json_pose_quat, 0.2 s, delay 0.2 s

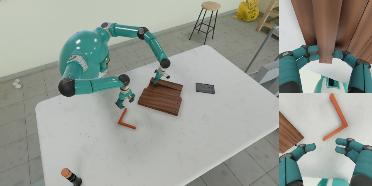R 441 -301 123, 0 0 -100, -57 -82 0, 46, tips 0 -32 130, 12 31 131, -12 31 130. L 562 41 41, -28 7 -96, -10 -99 -4, 30, tips 0 25 129, 12 -23 131, -12 -22 130. Base. Camera 743 -926 1065, -20 61 -77, 95 30 -1
{"right": {"position": [0.441, -0.301, 0.123], "rotation": [0.000, 0.954, -0.300, 0.000], "gripper": 0.046, "thumb": [0.000, -0.032, 0.130], "index": [0.012, 0.031, 0.131], "middle": [-0.012, 0.031, 0.130]}, "left": {"position": [0.562, 0.041, 0.041], "rotation": [0.029, -0.988, 0.046, 0.144], "gripper": 0.030, "thumb": [0.000, 0.025, 0.129], "index": [0.012, -0.023, 0.131], "middle": [-0.012, -0.022, 0.130]}, "base": [0.000, 0.000, 0.000]}

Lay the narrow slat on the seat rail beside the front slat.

{"right": {"index": [0.012, 0.031, 0.130]}, "left": {"position": [0.562, 0.041, 0.033], "rotation": [0.031, -0.985, 0.045, 0.165], "gripper": 0.015, "thumb": [0.000, 0.010, 0.120], "index": [0.012, -0.010, 0.125], "middle": [-0.012, -0.012, 0.126]}}
